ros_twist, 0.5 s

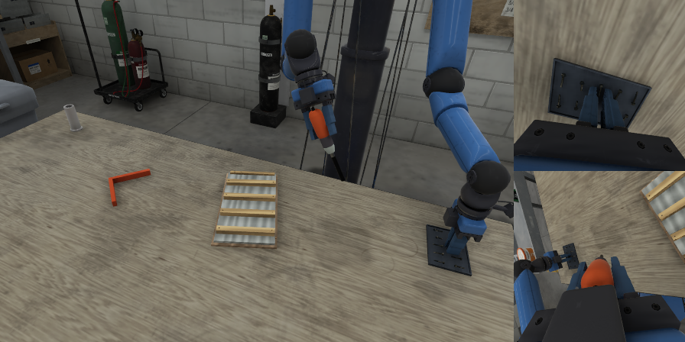R 499 19 263, 33 46 -83, 0 -88 -48, 39. L 494 393 15, -1 0 -100, 98 19 -1, 12. Base. Camera 1239 183 665, -74 -35 -58, -43 90 1

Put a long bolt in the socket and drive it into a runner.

right_twist: {linear: {x: 0.000, y: 0.000, z: 0.000}, angular: {x: 0.00, y: 0.00, z: 0.00}}
right_gripper: {position: 0.001}
left_twist: {linear: {x: 0.000, y: -0.001, z: 0.000}, angular: {x: 0.00, y: 0.00, z: 0.00}}
left_gripper: {position: 0.000}
cmd_vel: {linear: {x: 0.000, y: 0.000}, angular: {z: 0.000}}
